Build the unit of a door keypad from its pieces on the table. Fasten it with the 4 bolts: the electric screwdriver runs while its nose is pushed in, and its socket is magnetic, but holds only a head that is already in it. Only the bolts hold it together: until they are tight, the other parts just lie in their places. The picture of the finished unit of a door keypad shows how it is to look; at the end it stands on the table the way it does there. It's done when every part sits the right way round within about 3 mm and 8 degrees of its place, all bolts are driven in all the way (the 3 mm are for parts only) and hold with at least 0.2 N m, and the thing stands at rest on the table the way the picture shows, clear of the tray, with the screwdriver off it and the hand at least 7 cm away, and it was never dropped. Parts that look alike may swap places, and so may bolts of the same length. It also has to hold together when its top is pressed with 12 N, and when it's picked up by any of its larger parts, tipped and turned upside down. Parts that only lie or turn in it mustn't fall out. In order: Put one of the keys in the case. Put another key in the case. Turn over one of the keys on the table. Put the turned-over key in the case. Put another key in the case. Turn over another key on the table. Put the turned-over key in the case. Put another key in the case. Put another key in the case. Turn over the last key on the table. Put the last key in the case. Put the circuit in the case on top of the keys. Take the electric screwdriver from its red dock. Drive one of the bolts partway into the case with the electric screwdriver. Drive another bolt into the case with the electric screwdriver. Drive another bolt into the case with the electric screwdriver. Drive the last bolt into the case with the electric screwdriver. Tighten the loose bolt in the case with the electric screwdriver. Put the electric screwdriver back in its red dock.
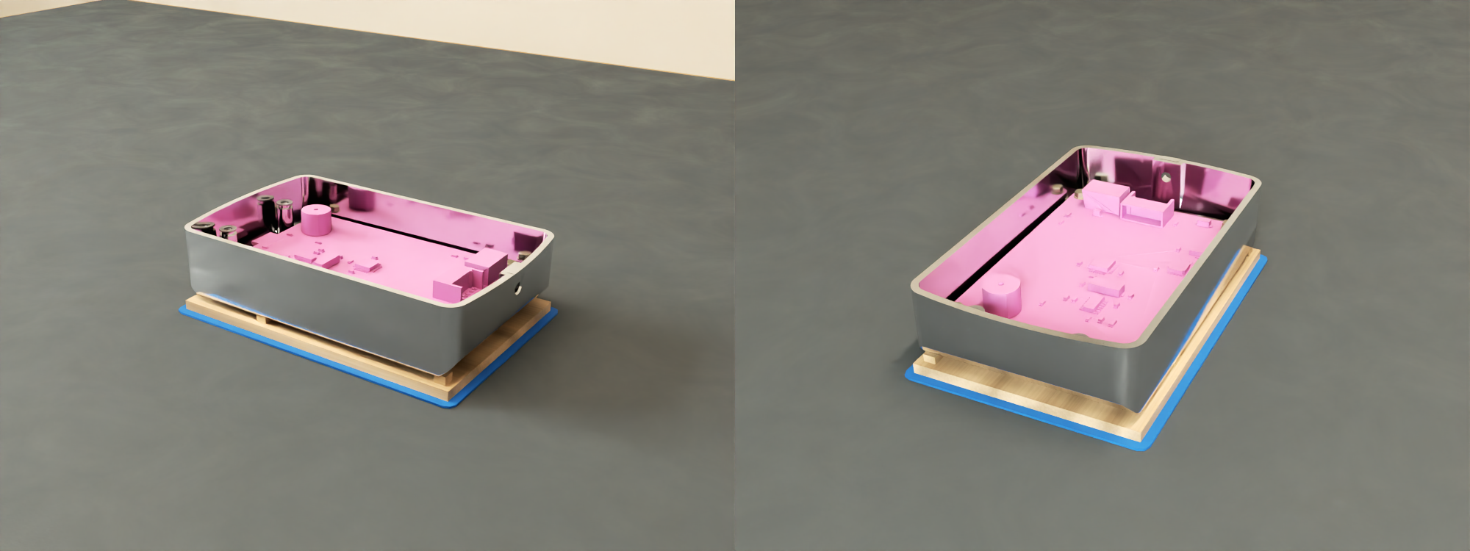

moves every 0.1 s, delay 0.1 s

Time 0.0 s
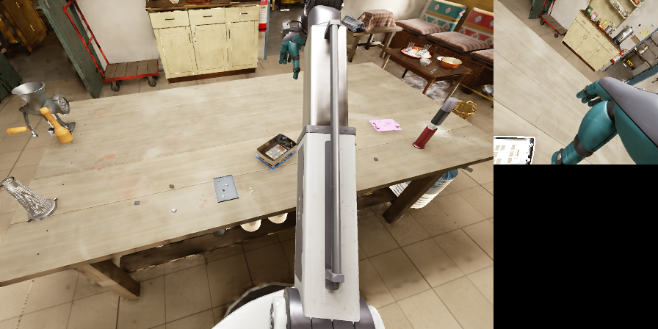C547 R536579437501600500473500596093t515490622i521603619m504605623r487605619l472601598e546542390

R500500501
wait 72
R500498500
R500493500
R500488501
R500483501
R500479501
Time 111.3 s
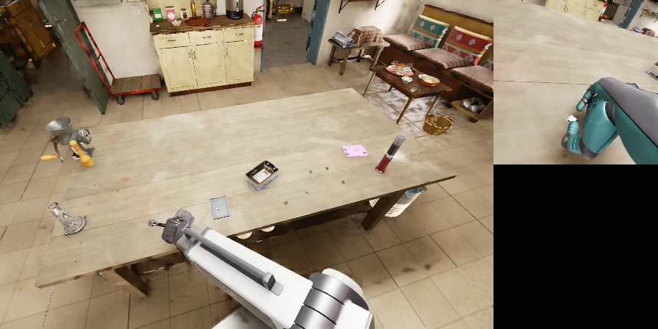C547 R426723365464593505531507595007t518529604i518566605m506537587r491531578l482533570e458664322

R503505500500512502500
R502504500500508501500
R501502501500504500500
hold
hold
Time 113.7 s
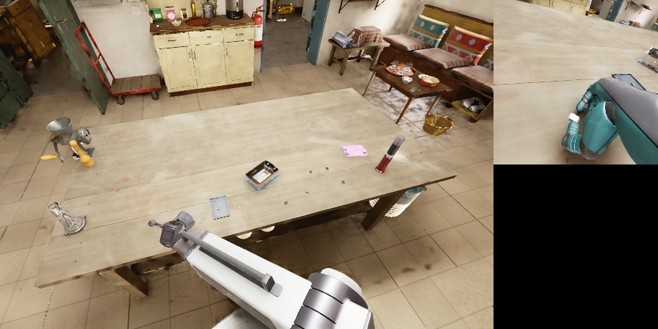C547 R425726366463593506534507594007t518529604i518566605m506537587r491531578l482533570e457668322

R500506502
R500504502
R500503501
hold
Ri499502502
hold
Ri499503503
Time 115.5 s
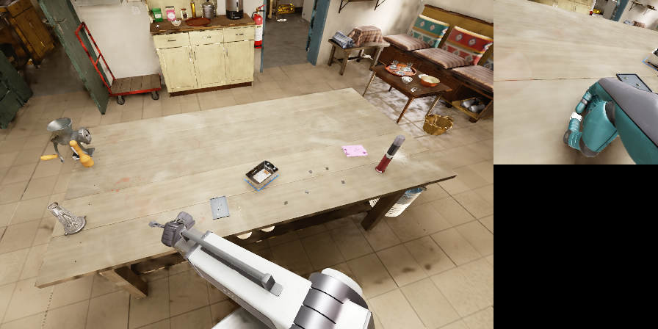C547 R425728366463593506533507594000t518535603i519559604m506537587r491531578l482533570e456669322

Rt500502500i499500500
Rt500500499i500498499m500499499r500500499l501500500
R501502501t500502498i501496497m500498496r500499496l501499497
R501502501l502499496
Rt500503499i501495498m501498496r500499496
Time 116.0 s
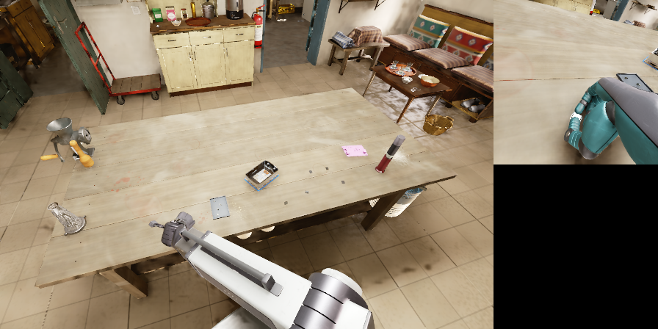C547 R425728366463593506533507594000t518536603i519558603m506536586r491531577l482532569e457669323

R500502501i500495498m501498496r500499496l501499496
Rm500498496r500499496l501499496
Rm500499496r500499496l501499496
Rm500499496r500499496l501500497
Rm500499496r500499496l501500497
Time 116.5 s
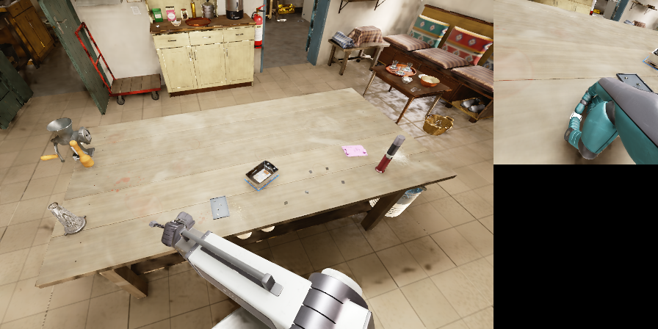C547 R425728366463593506533507594000t518536603i519559604m507533579r492529572l483530562e457669323

Rt499502499m500499496r500499496
Rm500500497r500500496
Rm500500497
hold
Rr500501497
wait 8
R501501501
R501501501500500501500
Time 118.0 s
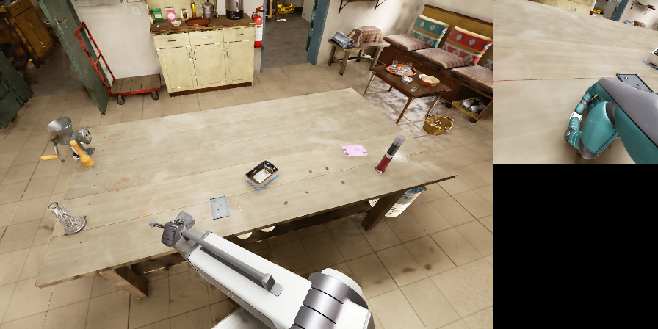C547 R425728366463593506533507594000t518536603i519559604m507532573r492529566l484530558e457669323

R500500501
R500499501
R501499501500500499500m500501499
R501499501
R500498501499499496500t499503498
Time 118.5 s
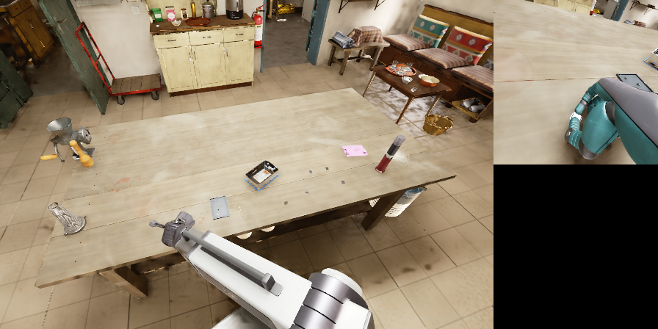C547 R425727366463593506533507594000t518536604i519558604m507532572r492529566l483530558e457668322

R500497501497498493500
R500497501496498490500
R501498502496498489500
R500498502496498489500
R500498502496498489500
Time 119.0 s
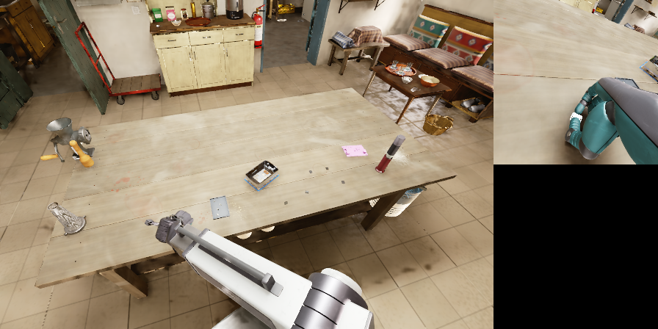C547 R425726366475597501532507595000t517536604i519558604m507533572r492529566l483530558e452666325

R500498501496498489500
R500498501496498489500
R500498501496497488500
R501499501496497488500
R500499501496498489500
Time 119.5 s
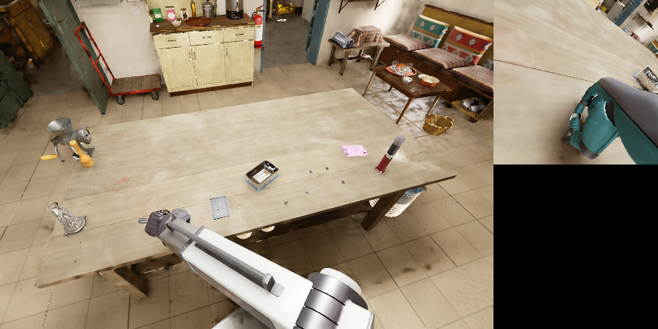C547 R426725366498600493529508595000t517536604i519558604m507533572r492529566l483530558e442663329

R500498501496498489500
R500498501497498488500
R500499501497498488500
R500500501497498488500
R500500501497498489500
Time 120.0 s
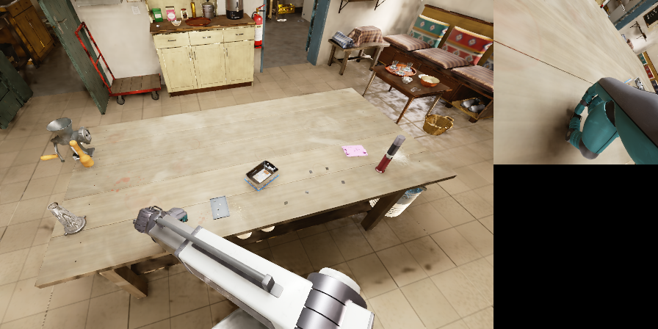C547 R426724365518597487528507596000t517536604i519558604m507533572r492529566l483530558e433664332

R500499501497498489500
R500499501497497488500
R500499501497497488500
R500500501497498488500
R501500501497498489500
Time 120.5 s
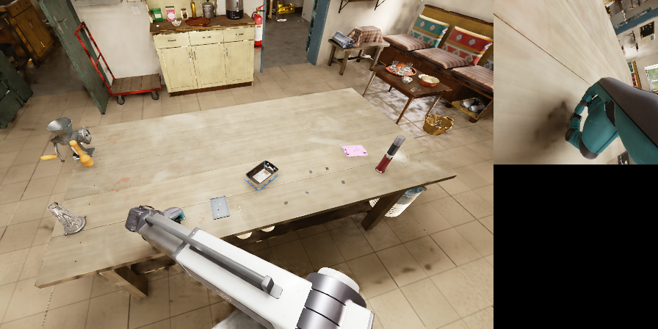C547 R427724365537592484525507597000t517536604i519558604m507533572r492529566l483530558e426666333

R501500501497498489500
R501500501498498488500t501503497
R500500501498498488500
R500500501498498488500
R500500501497498488500
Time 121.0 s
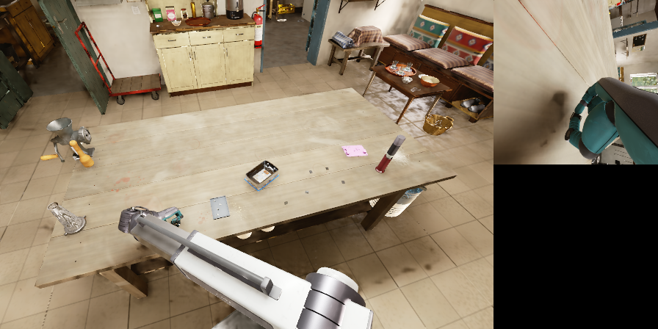C547 R428723365556581482523506597000t518536604i519558604m507533572r492529566l483530558e418670335

R500501501498498488500
R501502501498498488500
R501502500498498488500
R501501501498497489500t499503498
R500502501498497489500
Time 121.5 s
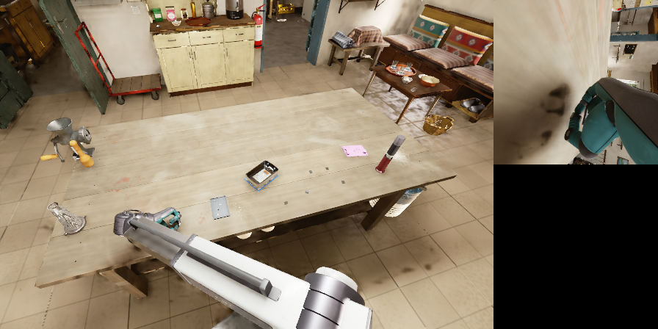C547 R428723365572566481521505598000t518536604i519558604m507533572r492529566l483530558e411676336

R500502500498498489500
R497503501499499492500t500503497
R494503502500499495500
R492503502
R491503502i501496498
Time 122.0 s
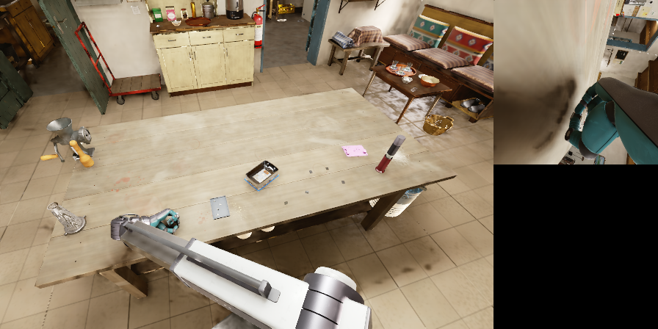C547 R427724365583553483518504598000t518536604i519558604m507533572r492529566l483530558e405683336

R489502502t500501499i501498499r500500499l500501500
R487500502t500499500i500500499r500500501l500500501
R487499502i500501500r499500500l500500501
R487498503i499500500r500500499l500499500
R489495502t500499500i499502501m500500502r500500501l500500502
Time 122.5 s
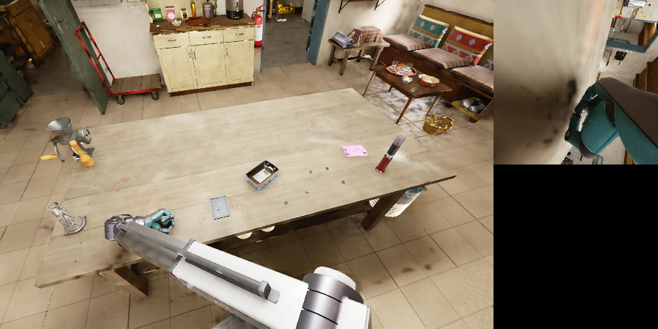C547 R421724366583553483518503598000t518536604i519559604m507533572r492529567l483531559e399684336

R491490502t500496501i499504501m500501507r500500503l500500504
R494489501t500493501i499507501l500501508
R497491501t500493501i499507500m499502510r500500503
R499494501t500496500r500501503l500501503
Rt500499499i500502500m500501505r500501503l500501502
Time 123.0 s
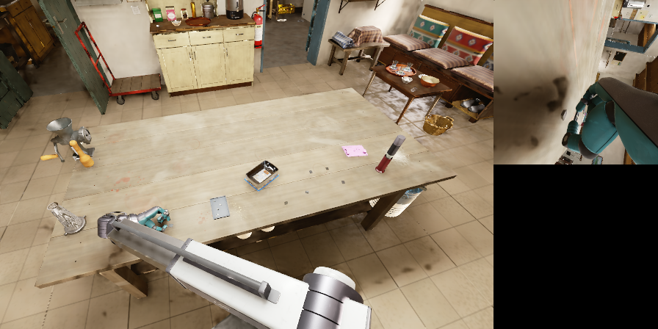C547 R417720366583553483518503598006t518529605i518566605m507534580r492529571l482531564e395680337

Rm500501503r499501503l500501502
Rm500501503r499501503l500501502
Rr499501503l500501502
Rm500501501r500501503l500501502
R501500501500500501500
R502500501500500503500l500500503
R504499502502499507500
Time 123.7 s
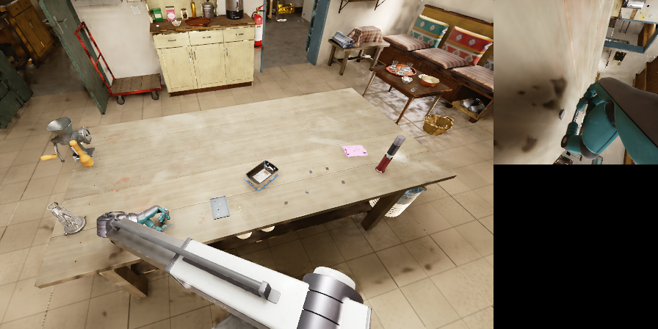C547 R417720366582554483518504598009t518528604i518568605m506536587r491531578l482533569e395679337

R507498503503498512500
R509498504504497515500
R511499504504498517500
R512499504505499518500
R512499504505499519500
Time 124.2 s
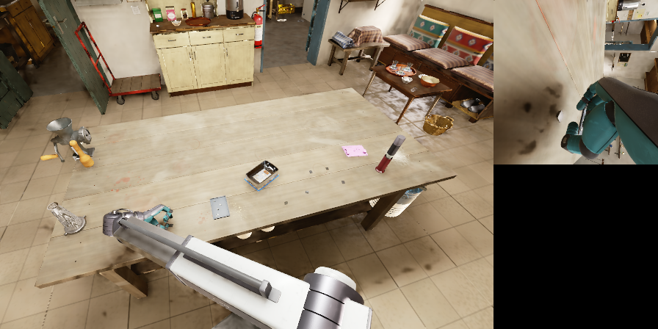C547 R420720368570570489514502599009t518528604i518568605m506536587r491531579l482532571e405673335

R512498505505499519500
R512499505504500518500
R512499505503501518500
R512499505503501519500
R512499504504502519500
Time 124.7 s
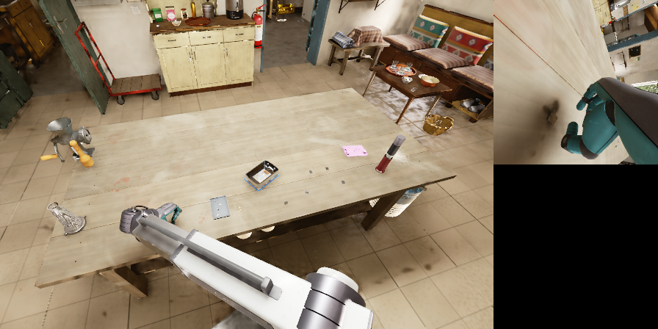C547 R425720371540591496514499599009t518528604i518568605m506536587r491531579l482532571e428664332

R512499504504503519500
R511499504503503518500
R511499505502503517500
R509500504502503515500
R507500503501502511500
